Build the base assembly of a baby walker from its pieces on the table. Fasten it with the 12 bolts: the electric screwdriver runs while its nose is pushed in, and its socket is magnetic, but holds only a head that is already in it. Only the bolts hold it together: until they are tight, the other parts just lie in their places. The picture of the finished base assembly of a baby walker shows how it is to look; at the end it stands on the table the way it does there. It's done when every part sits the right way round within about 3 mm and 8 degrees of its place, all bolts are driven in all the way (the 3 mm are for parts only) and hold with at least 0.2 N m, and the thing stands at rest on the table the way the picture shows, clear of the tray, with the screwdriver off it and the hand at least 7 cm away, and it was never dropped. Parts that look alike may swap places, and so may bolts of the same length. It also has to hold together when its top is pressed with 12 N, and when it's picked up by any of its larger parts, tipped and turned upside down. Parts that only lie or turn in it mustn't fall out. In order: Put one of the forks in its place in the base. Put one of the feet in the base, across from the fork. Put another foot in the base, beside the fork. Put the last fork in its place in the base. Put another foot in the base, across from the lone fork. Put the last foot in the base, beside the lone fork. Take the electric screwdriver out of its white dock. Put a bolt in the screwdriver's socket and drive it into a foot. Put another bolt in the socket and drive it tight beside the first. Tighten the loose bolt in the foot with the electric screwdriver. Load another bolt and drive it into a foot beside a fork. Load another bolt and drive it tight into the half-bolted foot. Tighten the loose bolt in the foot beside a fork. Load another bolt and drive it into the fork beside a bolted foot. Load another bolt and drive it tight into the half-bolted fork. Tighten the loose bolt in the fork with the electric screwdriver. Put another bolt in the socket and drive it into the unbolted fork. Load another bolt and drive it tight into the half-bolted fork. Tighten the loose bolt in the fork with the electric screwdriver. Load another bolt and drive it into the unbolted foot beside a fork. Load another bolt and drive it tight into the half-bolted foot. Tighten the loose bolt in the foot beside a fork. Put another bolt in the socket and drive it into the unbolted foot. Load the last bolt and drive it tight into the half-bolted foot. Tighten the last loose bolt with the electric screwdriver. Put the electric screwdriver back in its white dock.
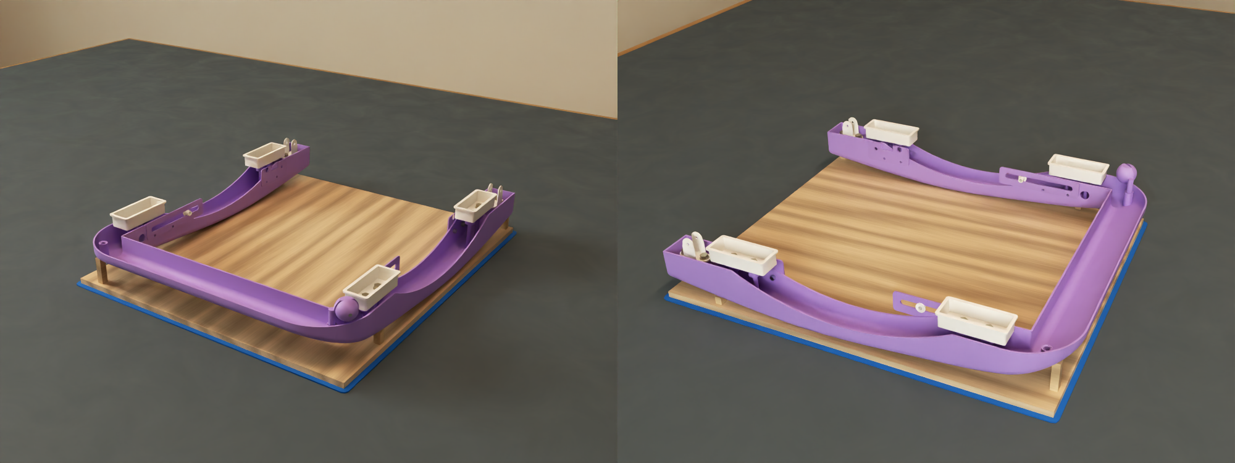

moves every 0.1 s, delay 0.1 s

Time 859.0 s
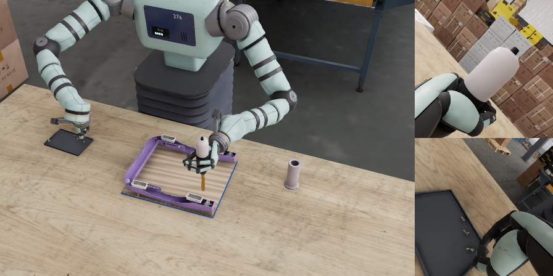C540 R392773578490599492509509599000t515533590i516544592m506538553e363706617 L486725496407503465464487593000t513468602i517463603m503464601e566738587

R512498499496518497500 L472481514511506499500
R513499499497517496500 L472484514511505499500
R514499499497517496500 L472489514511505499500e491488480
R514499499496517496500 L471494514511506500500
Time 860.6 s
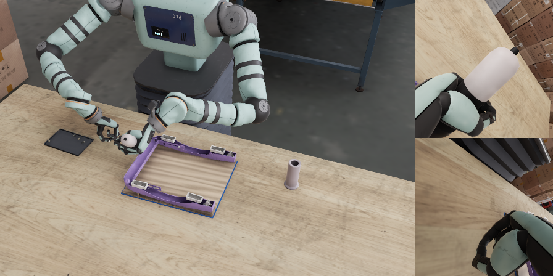C540 R416774573495597478593512535000t515534590i516543592m506538553e359718632 L434730519401512503493429570000t513468602i517463603m503464601e541731565

R514502499497517496500 L476516511509505500500
R515503499496517496500 L478521510509505499500
R515503499496517497500 L479523510508504499500
R514503499496517497500 L479524511508503499500
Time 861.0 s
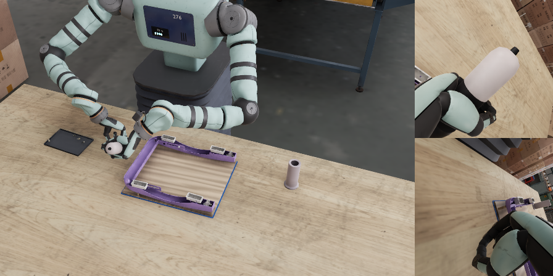C540 R422776572495597475599508509000t515534590i516543592m506538553e360723637 L423739524401511512499419559000t513468602i517463603m503464601e532732564

R513504498496517496500 L480524511508503500500
R513504498497515496500 L480524511507504500500e482501503
R511504499497512497500 L482524511507503499500
R508505500497509498500 L483524511507503499500
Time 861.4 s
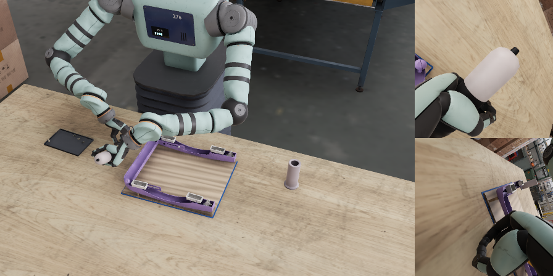C540 R427778570493596472599502484000t515534590i516543591m506538553e363729641 L413751529402508519502413549000t513468602i517463603m503464601e523733566

R505505500498506499500 L486521512505503500500
R503505501i502489492 L491517512504502499500
R502504501 L496512511503501499500
R502502501 L500507510
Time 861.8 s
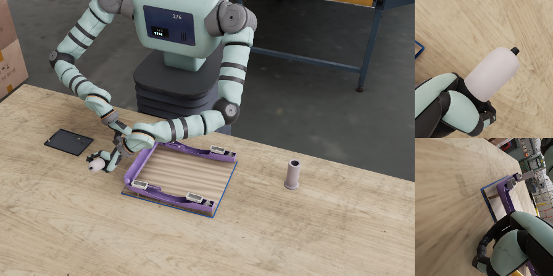C540 R429781570493595471597500477000t515534590i516542591m506538553e365733644 L407760533403507523504409542000t513468602i517463603m503464601e517735568

R501501501 L502503508
L502500506
Rt501508496i501492495
Rt500505497i500495496m500500501 L501499502
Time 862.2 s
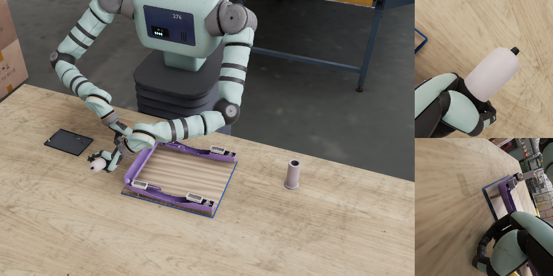C540 R429781570493595470597500477000t515534590i517542591m506538553e366733644 L408763536403507523504409541000t513468602i517463603m503464601e517737570

Rt500502499i500498498m500500502
Rm500499503
Rm500499503
Rm500500503 Lt507483493
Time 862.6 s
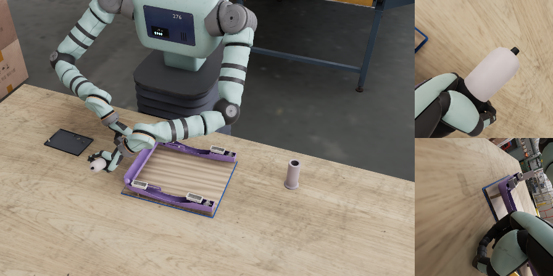C540 R429781570493595471597500477000t514533590i516543591m506537555e366733644 L408763536403507524504409541000t513468602i517463603m503464601e517737570

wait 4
Rm500500501
hold
Rt501503499
hold
hold
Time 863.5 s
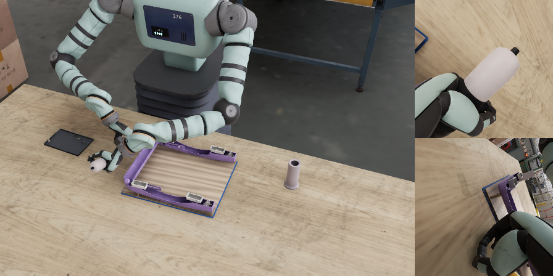C540 R429781570493595471597500477000t514534590i516543591m506537558e366733644 L408763536403507524504409541000t513468602i517463603m503464601e517737570

hold
hold
hold
hold
Ri500497499
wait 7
Rt501503498
hold
Ri500498499
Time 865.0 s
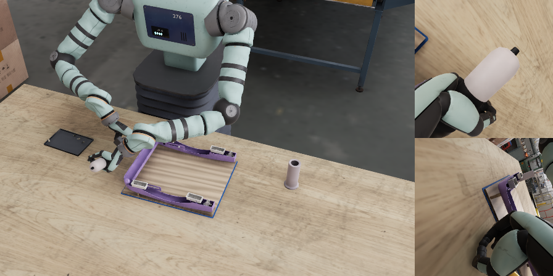C540 R429781570493595471597500477000t514533590i516543591m506537558e366733644 L408763536403507524504409541000t513468602i517463603m503464601e517737570

hold
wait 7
L501498502
L501500503
L501501506
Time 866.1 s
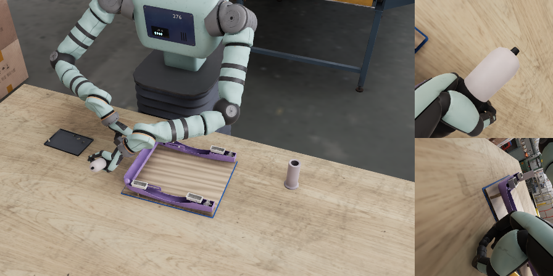C540 R429781570493595471597500477000t515533590i516543591m506537558e366733644 L408763537403507524504409541000t513468602i517463603m503464601e517737571

L501502509
L501502509
R501498501 L501501507
L502500504
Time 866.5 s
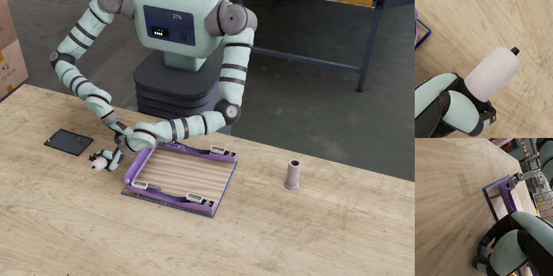C540 R429781570493595471597500477000t515533590i516543591m506537558e366733644 L408765540403507523504409541000t513468602i517463603m503464601e518739573

R501499501t500504498 L502499503
L502499503
Rt501505498i501497499m500500499 L502499504
L502498505
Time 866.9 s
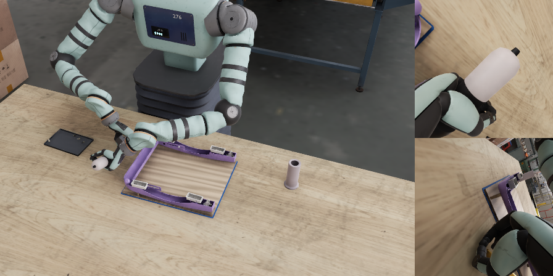C540 R429781570493595471597500477000t515533590i516543591m506537558e366733644 L408765541403507524504409541000t513468602i517463603m503464601e519739573

Rt500504498i500498499 L502498505
L502499505
Rm500500501 L502500505
R500499500 L502500505
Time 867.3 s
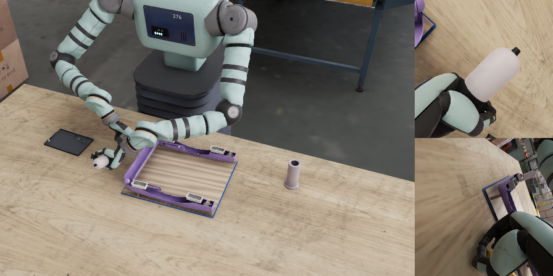C540 R429781570493595471597500477000t515533590i516543591m506537557e366733644 L409765542403507524504409542000t513468602i517463603m503464601e519740573

L502500505
R500500500
L501499503
hold
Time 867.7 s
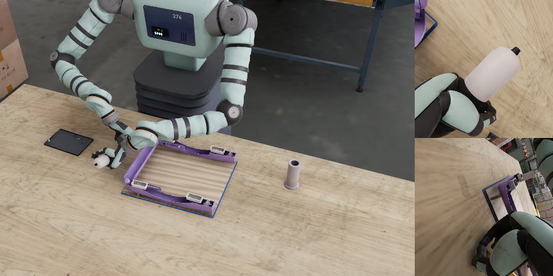C540 R430781570493595471597500477000t516534590i516543591m506537558e366733644 L409766543403507524504409542000t513468602i517463603m503464601e520740574

hold
Ri501496499 L500499501
Rt499505497m499500499 L500498500
Ri501495498 L500498500
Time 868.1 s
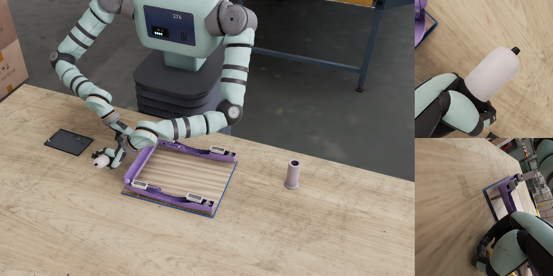C540 R430781571493595471597500477000t516534590i516543591m506537558e366733644 L409766543403507524504409542000t513468602i517463603m503464601e520740574

Rt499506496 L500499499
Rt499507496i501494497m500500499
Rm500500498
Rt499508495i500493497
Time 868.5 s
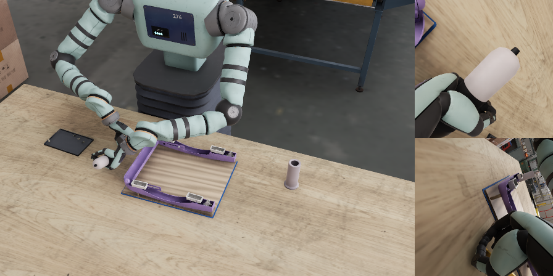C540 R429781570493595470597500477000t516534590i517543591m505537557e366733644 L409766542403507524504409541000t513468602i517463603m503464601e519740574

R500499501t498506496i498496498
Rt498503498i497499500
Rm500500501
Ri500498499m500500502
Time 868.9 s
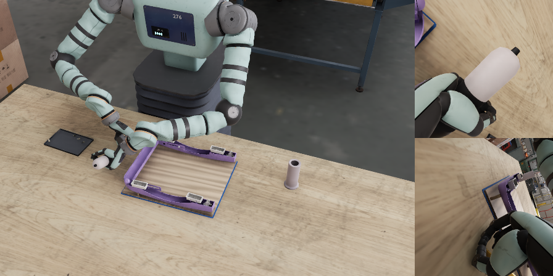C540 R429781570493595471597500477000t515534590i517543591m505537556e366733644 L409766542403507524504409541000t513468602i517463603m503464601e519740574

R500499499
Rm500500502
R500500499
Rt500502499i500499500
Rt500501500m500500499
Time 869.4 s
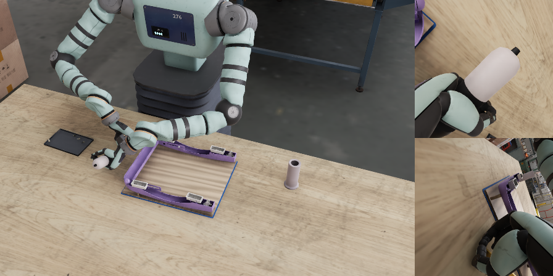C540 R429781570493595471597500477000t515534590i516543591m505537558e366733644 L409765542403507524504409541000t513468602i517463603m503464601e519740574

Rt500499500i500501500
Rt500499499i500502500
Rt500497500i500503501
Rt499497500i499504501
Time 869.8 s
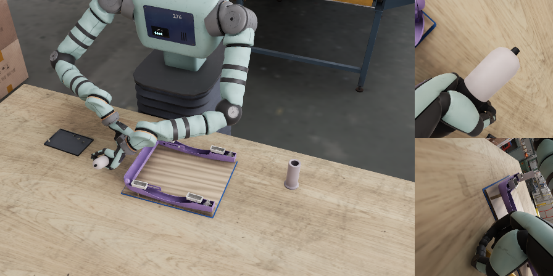C540 R429781570493595471597500477000t516533590i517543590m505537557e366733644 L409766542403507524504409541000t513468602i517463603m503464601e519740574

Rt499495500i499505501
Ri499506501
Rt499496501
Rt500499501i500504502
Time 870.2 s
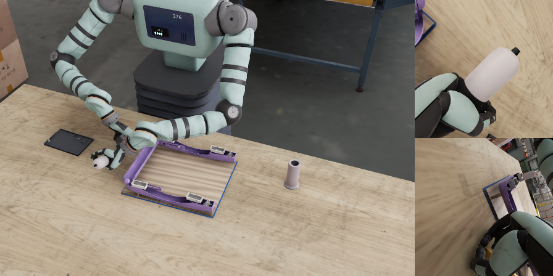C540 R429782570493595471597500477001t515529589i516547590m505537557e366733644 L409766542403507524504409541000t513468602i517463603m503464601e519740574

Ri500504502
Rt500501500i500503502
hold
hold
R501499501t500501500i499502502
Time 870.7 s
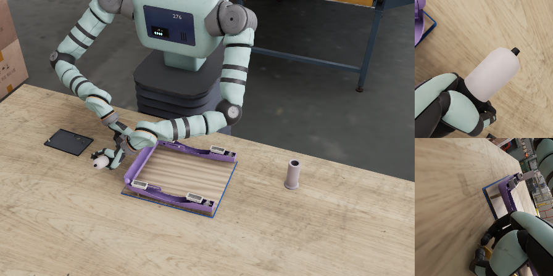C540 R429781570493595471597500477002t515528590i516549591m505537557e366733644 L409766542403507524504409541000t513468602i517463603m503464601e519740574

R501498502i499501502
R501496503
R502494503t500501500
R502493503i500501499m500500501
R501494503i500500499m500500503
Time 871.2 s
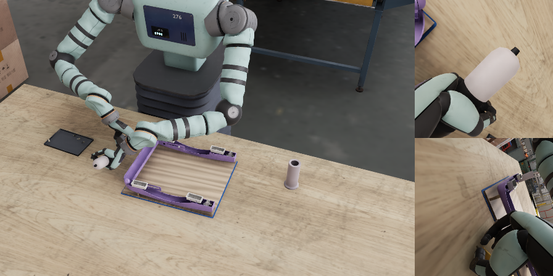C540 R430780571493595471597500477002t515529590i515550593m505537557e365732644 L409766542403507524504409541000t513468602i517463603m503464601e519740574

R501495502t500499500m500500504
Rm500499503
R501498501m500500502
Rt500500501
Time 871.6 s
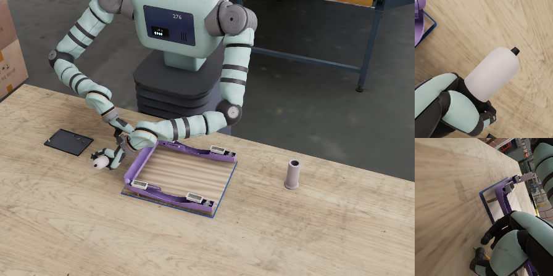C540 R430779571493595471597501477002t515529590i515551592m505536561e365732644 L409766542403507524504409541000t513468602i517463603m503464601e519740574

Rm500501501
Rm500500501
hold
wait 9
Re498496496
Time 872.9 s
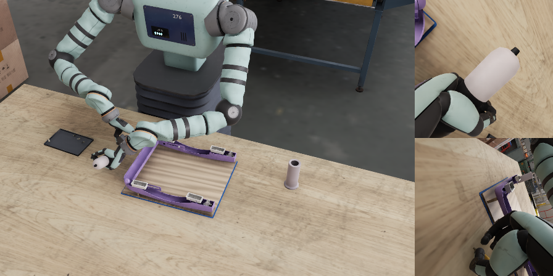C540 R430779571493595471597500477002t515529591i515551592m505536562e365732644 L409766542403507524504409541000t513468602i517463603m503464601e519740574

Re490483488
Re484472480
Re485468478
Re489467478
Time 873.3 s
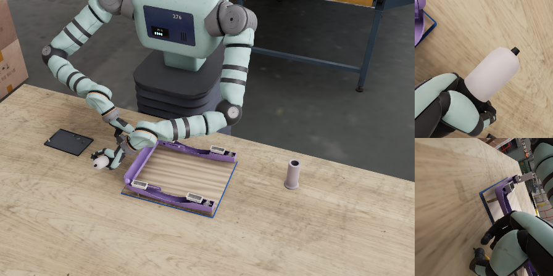C540 R430779571492595470597501477002t515529591i515551592m505536562e361725640 L409766542403507523504409541000t513468602i517463603m503464601e519740574

Re492468478
Re496479484
R501498501501500500500
hold
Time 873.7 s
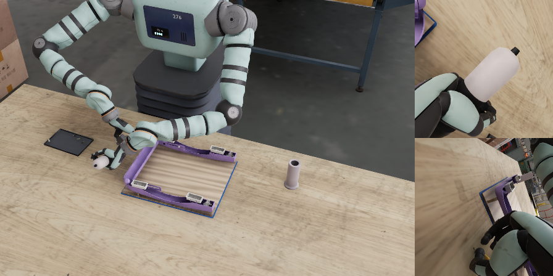C540 R430779571492595470597501477002t515529591i515551592m505536562e357713632 L409766542403507524504409541000t513468602i517463603m503464601e519740574

hold
hold
hold
hold
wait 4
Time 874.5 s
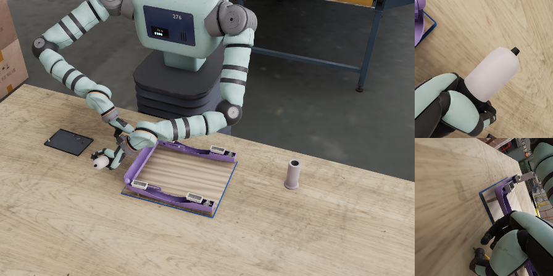C540 R430779571492595471597501477002t515529591i515551592m505536562e357713631 L409766542403507524504409541000t513468602i517463603m503464601e519740574

hold
hold
hold
hold
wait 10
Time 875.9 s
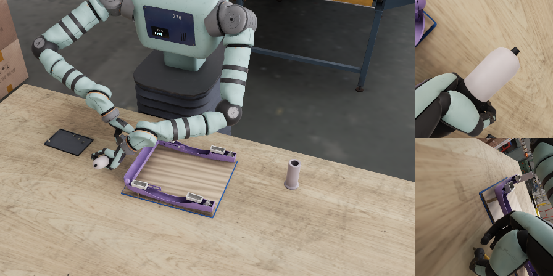C540 R430779571492595471597501477002t515529591i515551592m505536562e357713631 L409766542403507524504409541000t513468602i517463603m503464601e519740574

hold
hold
hold
hold
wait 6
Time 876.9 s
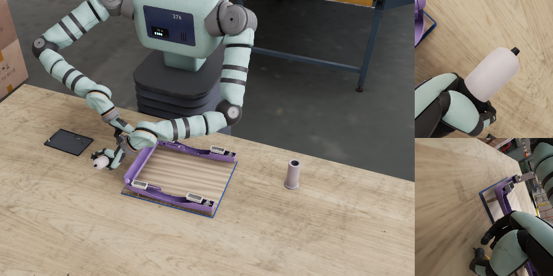C540 R430779571492595471597501477002t515529591i515551592m505536562e357713631 L409766542403507524504409541000t513468602i517463603m503464601e519740574

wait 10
R501498501
R502496501500501500500 L501497500
R503492499500502500500 L500495498
R506487496500503499500 L500493495499500499500
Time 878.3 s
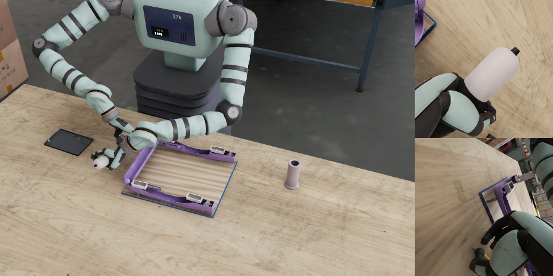C540 R430778571492595471597501476002t515529591i515551592m505536562e357713631 L409766542403507524504409541000t513468602i517463603m503464601e519740574

R508482491500505497500 L503488491498499499500
R511479485501508497500 L508481486496498500500
R514476481502510496500 L512475482493497500500
R514475479502511496500 L517470478491496499500
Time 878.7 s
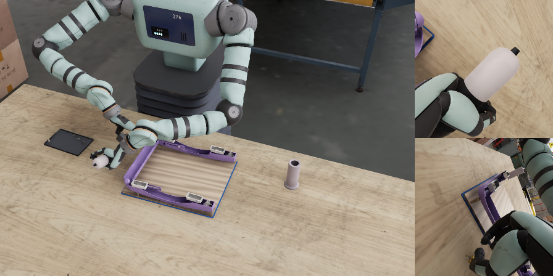C540 R434770566493596473594497467002t515529591i515551592m505536562e359712627 L411760537403508521503411545000t513468602i517463603m503464601e521738571

R513475478501511496500 L521466476490495499500
R512477477501512496500 L524466476489495500500
R513480477502512495500 L526468476488495500500
R514483477502511495500 L527469476487494500500e520491492
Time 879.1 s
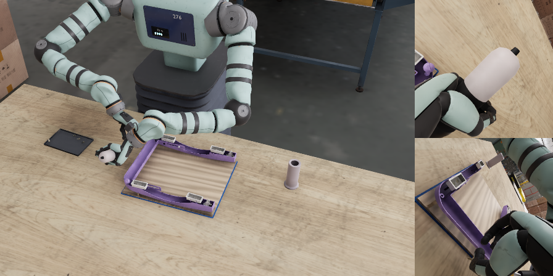C540 R438761557495597477588493452002t515529591i515551592m505536562e362711621 L419748527401511513499418557000t513468602i517463603m503464601e527735567

R514484477502511496500 L529471477487493500500
R513486478502512496500 L534474479486493499500
R513487477501512495500 L537477480485493499500
R514488478501511495500 L538479479485493500500
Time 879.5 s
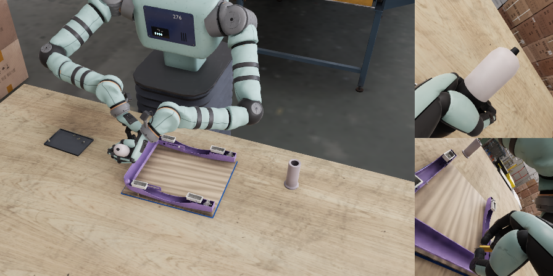C540 R444755546498598482577490437002t515529591i515551592m505536562e369711614 L432736516401513501492431572000t513468602i517463603m503464601e537733566

R514488478501511496500 L538480479484493500500
R513488478501512496500 L538480479484492499500
R512488479502512496500 L538481480484492499500e522498507
R513487479502512495500 L538483482484492500500
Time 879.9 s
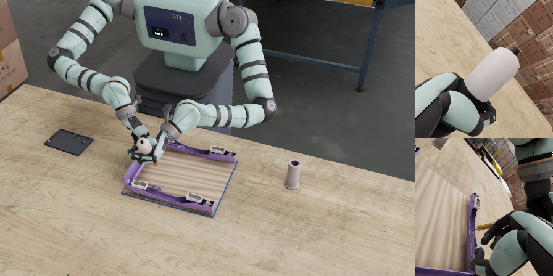C540 R450751536502599484564487424002t515529591i515551592m505536562e377711607 L449727505402512487483450585000t513468602i517463603m503464601e548732569

R513489478501512495500 L539486484485492500500
R513492477501511496500 L540492486485492500500
R513495477501511496500 L541499489484493500500
R512497478501512495500 L541506493484493500500e514513526
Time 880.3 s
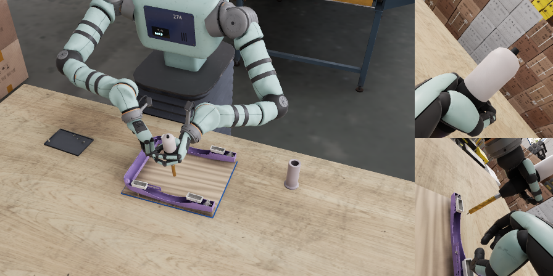C540 R456747525506599487549486414002t515529591i515551592m505536562e387709601 L467722497404507474473471592000t513468602i517463603m503464601e558733575

R512499478501512495500 L539510495485492500500
R512501478501512496500 L534512497488493499500
R510502479501511496500 L526512498491495499500
R509502483501509496500 L515510499494497500500
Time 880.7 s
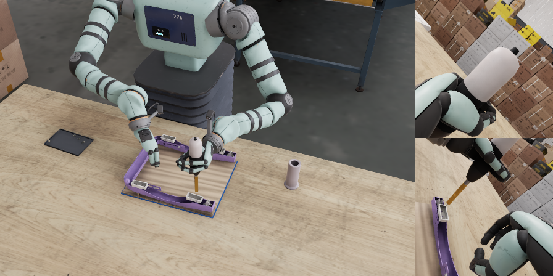C540 R463747513512599489529486405002t515529591i515551592m505536562e402708595 L486727494407500462462493592000t513468602i517463603m503464601e563741589

R507501487501507497500 L506507501496498501500
R504500491500505499500 L502504501
R502499496499503499500 L500501502
L499499502
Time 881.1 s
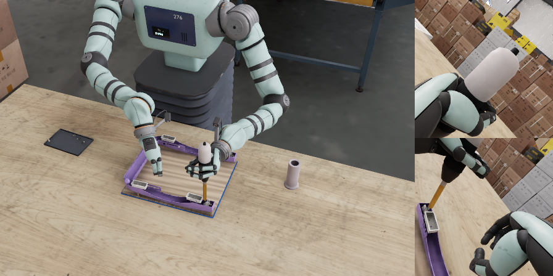C540 R466748508514598490520487403002t515529591i515551592m505536562e408707594 L489730493408497460460498592000t513468602i517463603m503464601e561743592

hold
L499497501501500499500
hold
hold
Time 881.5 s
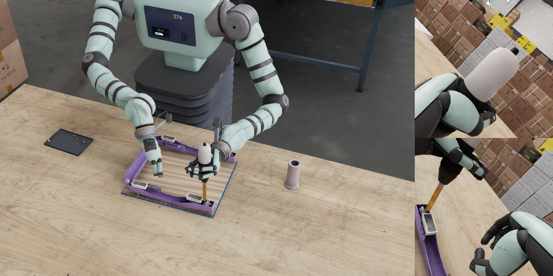C540 R466748507515598489519487403002t515529591i515551592m505536562e409707594 L489731493408498460460497592000t513468602i517463603m503464601e561744592

hold
hold
hold
hold
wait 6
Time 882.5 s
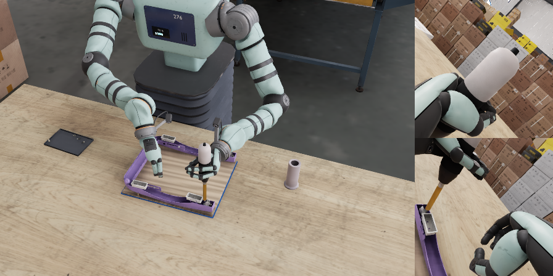C540 R466748507515598489519486403002t515529591i515551592m505536562e409707594 L489731493408498460460497592000t513468602i517463603m503464601e561743592

hold
hold
hold
hold
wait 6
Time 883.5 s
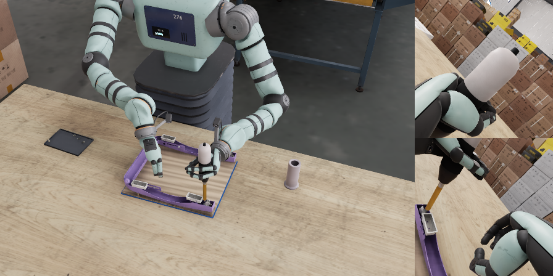C540 R466748507515598489519486403002t515529591i515551592m505536562e409707594 L489731493408498460460497592000t513468602i517463603m503464601e561743592

hold
hold
hold
hold
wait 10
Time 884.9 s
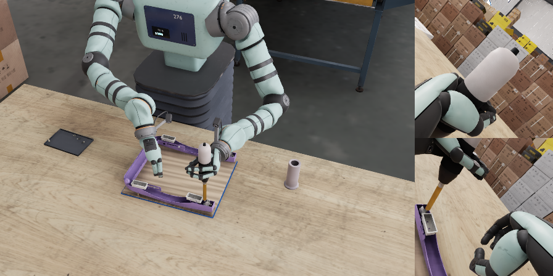C540 R466748507515598489519486403002t515529591i515551592m505536562e409707594 L489731493408498460460497592000t513468602i517463603m503464601e561743592

L500498502
L500499502
L499499502
L499500502
L500501502
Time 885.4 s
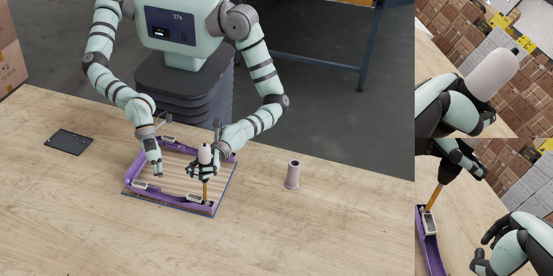C540 R466748507515598489519486403002t515529591i515551592m505536562e409707594 L489731493408498460460497592000t513468602i517463603m503464601e561744592

L500502501
L500502501
L499501502
L499500502
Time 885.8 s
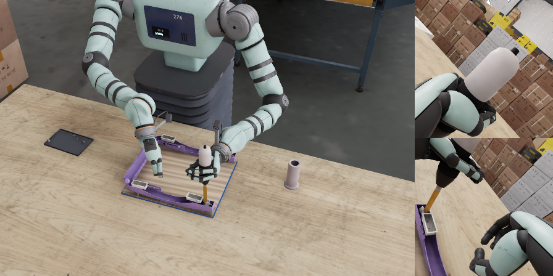C540 R466748507515598489519487403002t515529591i515551592m505536562e409707594 L490733493408498460460497592000t513468602i517463603m503464601e560744593

hold
hold
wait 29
L499498502
L498500502
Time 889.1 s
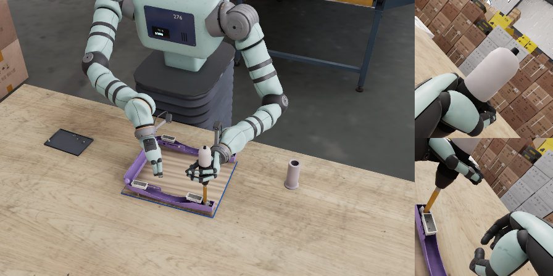C540 R466748507515598489519486403002t515529591i515551592m505536562e409707594 L490734493408498460460497592000t513468602i517463603m503464601e560744593

L498500502
L499499502
L500498502
hold
